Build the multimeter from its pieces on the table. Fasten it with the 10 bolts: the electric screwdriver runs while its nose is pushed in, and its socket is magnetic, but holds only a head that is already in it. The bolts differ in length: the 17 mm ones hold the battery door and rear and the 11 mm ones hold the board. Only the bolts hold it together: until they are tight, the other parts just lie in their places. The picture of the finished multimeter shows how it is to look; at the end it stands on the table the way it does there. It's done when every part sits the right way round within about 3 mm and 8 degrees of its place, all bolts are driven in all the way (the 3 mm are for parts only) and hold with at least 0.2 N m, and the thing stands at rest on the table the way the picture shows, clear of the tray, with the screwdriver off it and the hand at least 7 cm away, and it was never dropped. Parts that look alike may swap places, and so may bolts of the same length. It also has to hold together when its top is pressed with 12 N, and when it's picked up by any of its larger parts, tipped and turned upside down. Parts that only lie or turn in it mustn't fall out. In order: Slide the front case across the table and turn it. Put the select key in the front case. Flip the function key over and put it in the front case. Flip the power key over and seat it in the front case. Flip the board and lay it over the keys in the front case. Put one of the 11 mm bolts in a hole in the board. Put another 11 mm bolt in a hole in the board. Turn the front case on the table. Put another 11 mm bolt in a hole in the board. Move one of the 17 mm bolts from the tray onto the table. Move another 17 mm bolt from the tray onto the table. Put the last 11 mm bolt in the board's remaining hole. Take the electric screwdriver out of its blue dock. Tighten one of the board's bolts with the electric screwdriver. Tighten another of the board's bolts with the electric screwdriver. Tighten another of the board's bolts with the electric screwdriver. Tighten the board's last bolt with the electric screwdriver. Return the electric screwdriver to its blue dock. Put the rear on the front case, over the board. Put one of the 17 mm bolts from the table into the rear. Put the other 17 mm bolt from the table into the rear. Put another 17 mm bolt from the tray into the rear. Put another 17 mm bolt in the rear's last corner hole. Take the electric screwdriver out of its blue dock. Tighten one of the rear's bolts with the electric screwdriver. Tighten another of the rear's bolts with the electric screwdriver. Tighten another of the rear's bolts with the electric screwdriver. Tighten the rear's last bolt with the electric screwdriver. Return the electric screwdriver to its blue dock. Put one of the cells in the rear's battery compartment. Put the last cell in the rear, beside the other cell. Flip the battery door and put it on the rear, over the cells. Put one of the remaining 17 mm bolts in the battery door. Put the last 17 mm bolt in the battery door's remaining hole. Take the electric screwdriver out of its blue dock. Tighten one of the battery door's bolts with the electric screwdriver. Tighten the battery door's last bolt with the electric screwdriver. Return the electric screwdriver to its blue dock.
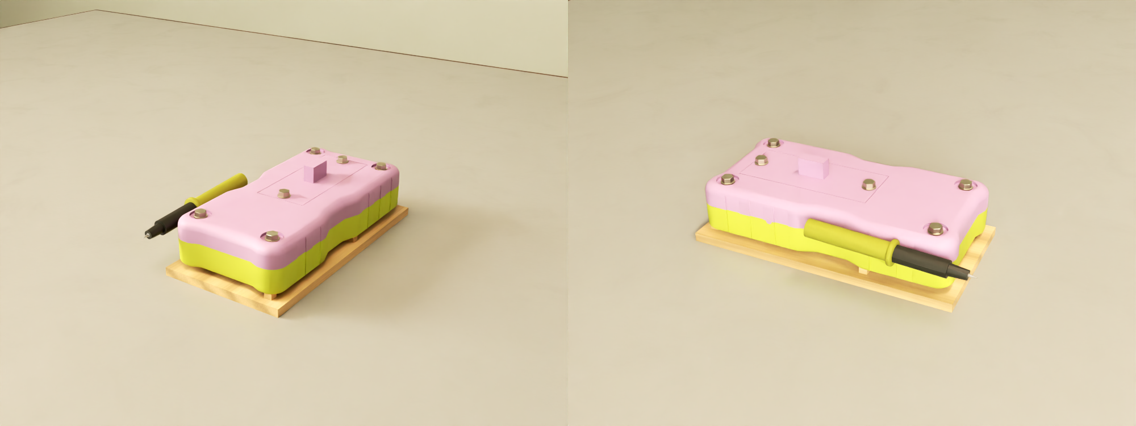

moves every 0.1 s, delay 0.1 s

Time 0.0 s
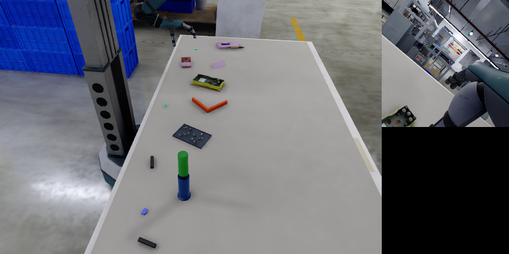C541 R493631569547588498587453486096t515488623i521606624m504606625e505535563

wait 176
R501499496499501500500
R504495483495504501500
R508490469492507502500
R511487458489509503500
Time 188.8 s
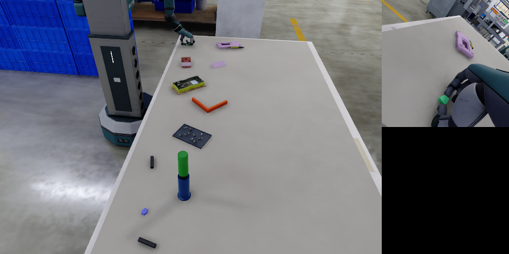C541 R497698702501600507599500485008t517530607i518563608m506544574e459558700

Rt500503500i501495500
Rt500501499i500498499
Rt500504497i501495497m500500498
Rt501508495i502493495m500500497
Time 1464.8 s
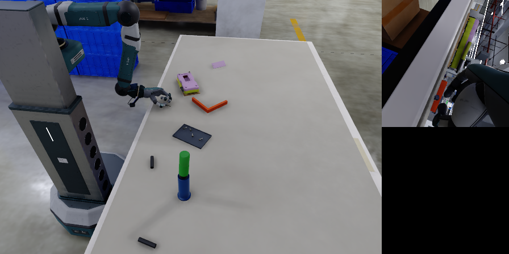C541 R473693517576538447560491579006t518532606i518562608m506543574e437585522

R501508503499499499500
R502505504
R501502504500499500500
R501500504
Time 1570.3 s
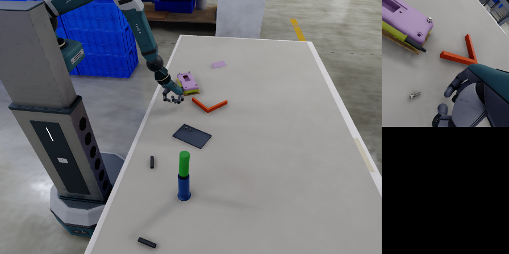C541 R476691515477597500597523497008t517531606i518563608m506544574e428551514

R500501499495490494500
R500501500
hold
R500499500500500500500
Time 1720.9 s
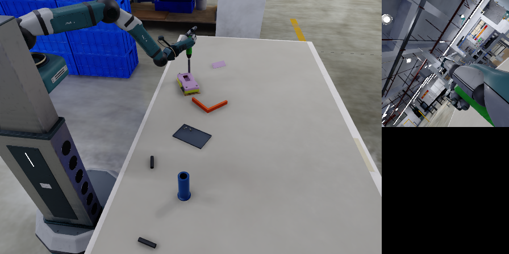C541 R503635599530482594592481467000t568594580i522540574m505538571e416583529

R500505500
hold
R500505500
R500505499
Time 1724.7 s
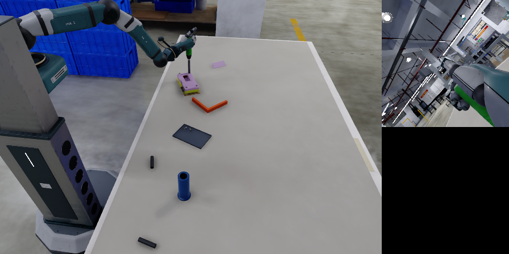C541 R502637599530483594592480467000t568594580i522539573m505537571e416585529

hold
R501504498
R501501497503500501500
R503499489508500502500
R506499479513499503500
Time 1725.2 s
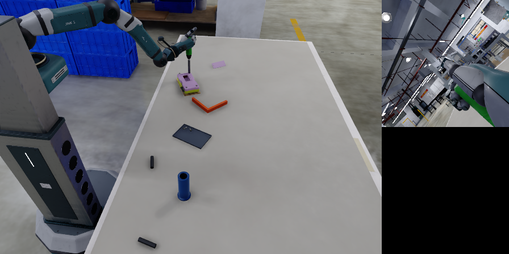C541 R502636599530483594593482467000t568594580i522539573m505537571e416584529

R508500472517499504500
R510501468518499505500
R511503466519498505500
R510505465520498505500
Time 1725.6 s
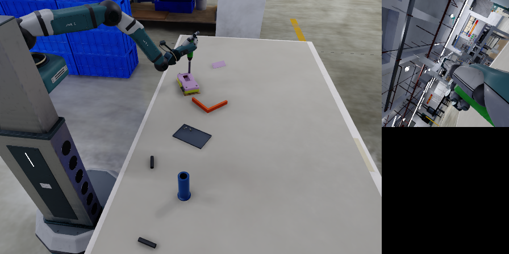C541 R505634588530465589594494465000t568594580i522539573m505537571e418585526

R510508466520497505500
R509509469518497504500
R507507479512498502500
R504502490506499501500
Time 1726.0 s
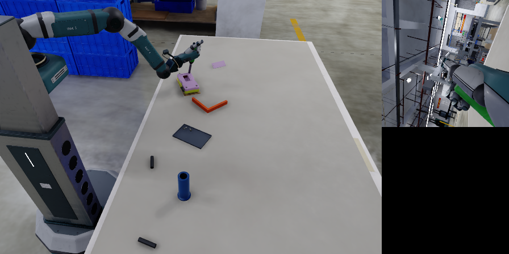C541 R508635575530447579595507469000t568594580i522539573m505537571e421590521

R502499495
R502497497
R501491501500500500500
R499484506497501499500
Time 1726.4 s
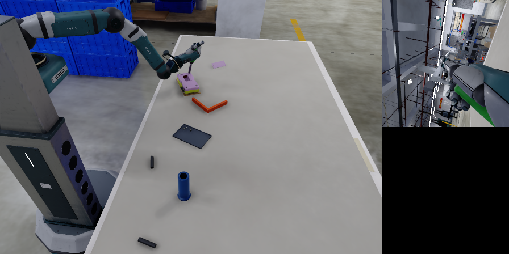C541 R509634575530445578595508469000t568594580i522539573m505537571e421590521

R496483515491501498500m501503492
R493487523487502497500
R491491528485502496500
R492491528484502496500
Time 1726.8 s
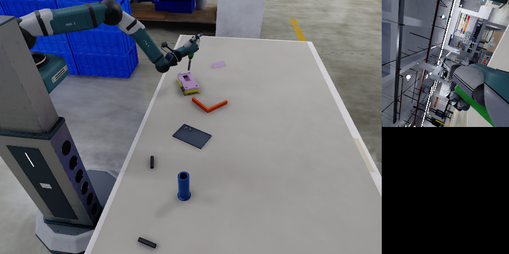C541 R507629583530456584594501467000t567594580i522539573m505536571e420584523

R492491528483502496500
R491491528483501495500
R492493525486501496500
R494495521489500497500
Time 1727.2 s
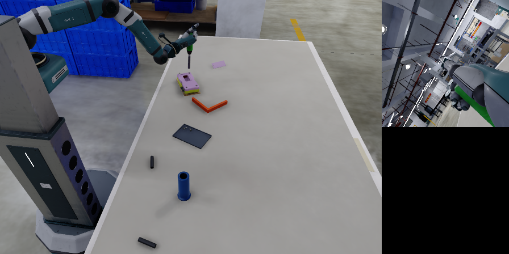C541 R504626594530474592593487466000t567594580i522539573m505536571e417577526

R496496512493500498500
R498498505
hold
R499500501499500500500
hold
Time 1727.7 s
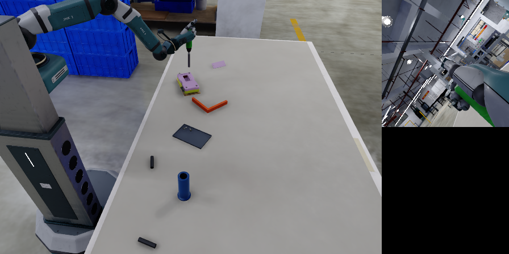C541 R503625598530480593593482467000t567594580i522539573m505536571e415575528

hold
hold
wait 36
R497499497500500500500
R490501490503500500500
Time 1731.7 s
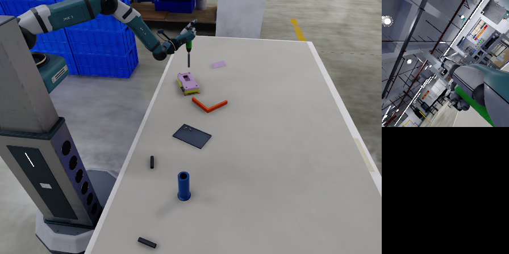C541 R502626598530481594592482467000t567594580i522539573m505536571e415575528

R482502482506499500500
R476504476508498501500
R474503475509498501500
R476503477509498500500
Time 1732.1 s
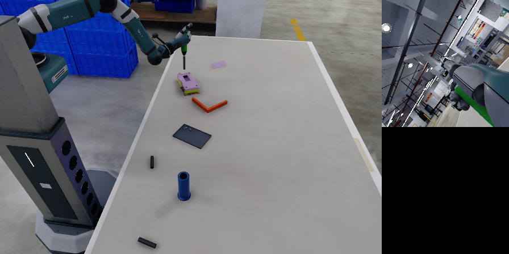C541 R495627590529473592593485466000t567594580i522539573m505536571e416573527

R481502483507499499500
R490501491
hold
R499499501
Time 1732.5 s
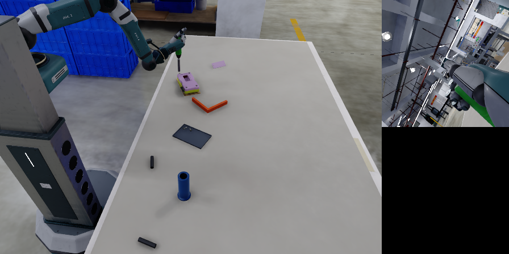C541 R489627584528466590593487467000t567594580i522539573m505536571e416572526

hold
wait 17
R500501500
R499506502499500500500
R499509503498500499500
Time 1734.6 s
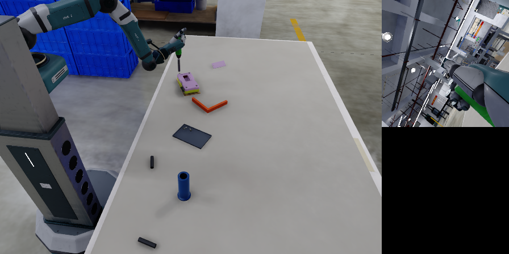C541 R489628584527465590593487467000t567594580i522539573m505536571e416572526

R499508503
R499504501
R499502500
hold
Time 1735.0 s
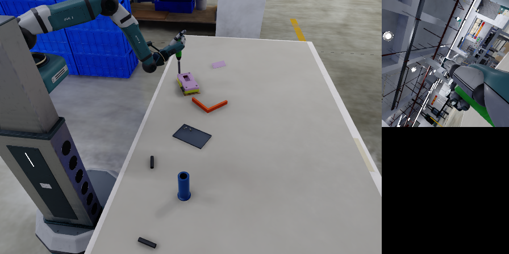C541 R488631585527466590593486467000t567594580i522539573m505536571e416575527

R500501501
R500501502
R500501503
Ri500501493
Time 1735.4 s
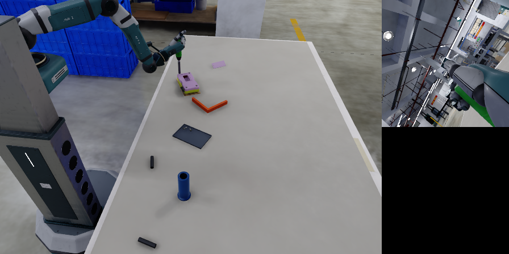C541 R488631585527466590593486467000t567594580i522539573m505536571e416576527

R499501502
R500501502
R500501502
R500501502
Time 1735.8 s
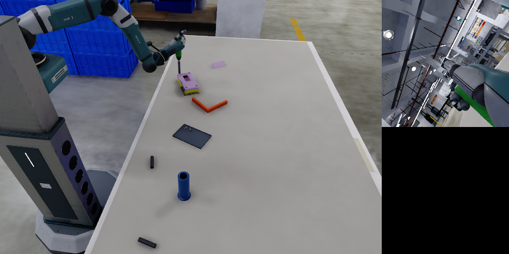C541 R488631586527467590593486467000t567594580i521539573m505536571e416576528

R500501502i501501493
R500501503500500500500m500503492
R500502507497500500500
R500502512493500500500m500503492
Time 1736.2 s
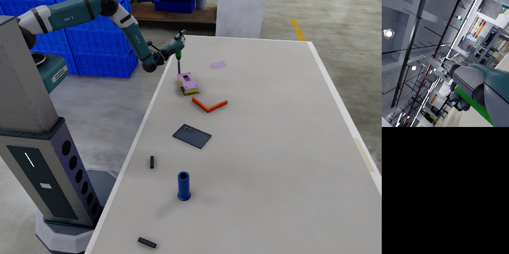C541 R488632588526468591593485468000t567594580i522538573m505536570e416576528

R500503514491501500500
R500503512492501499500i500501493
R500503509494500500500
R501502506495500500500
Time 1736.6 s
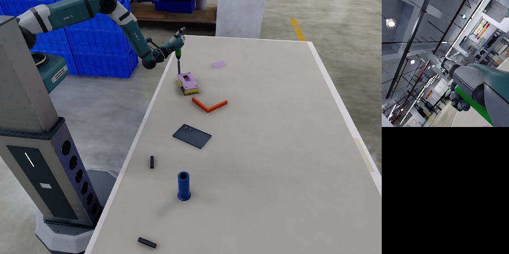C541 R487633594527480594593480469000t567594580i522538573m505536570e414575530

R501501503
hold
Rm500503491
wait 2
R500501500
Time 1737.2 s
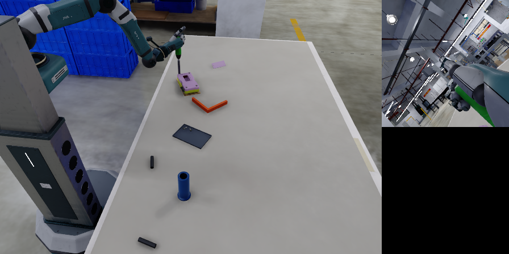C541 R488634595527483595593479469000t567594580i521538572m505536570e414574530

R500502500
hold
R500503500
R500503500
R500503500
R500503500
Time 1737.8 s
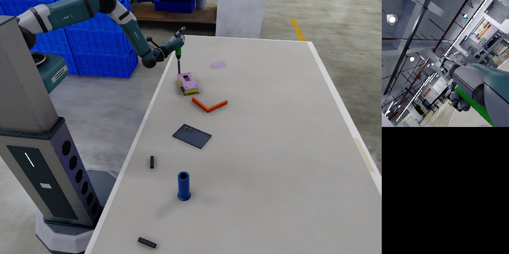C541 R488634595527483595593479469000t567594580i521538572m505536570e414574530

hold
R500503499
R500503499
hold
